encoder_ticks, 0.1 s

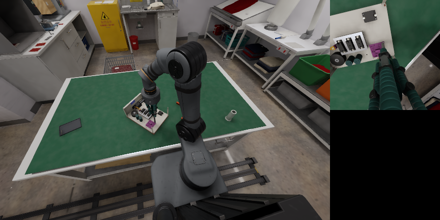R joints 4 -36 9 125 -15 54 34, 445 132 163, -1 0 -100, -28 -96 1, 30. Torso joints 700. Base. Camera 12 153 765, 58 -13 -80, -22 -98 0
2094,1634,2152,3467,1882,2663,2433,30,700,0,0,2048

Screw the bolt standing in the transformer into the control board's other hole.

2095,1633,2148,3475,1885,2652,2437,0,700,0,0,2048
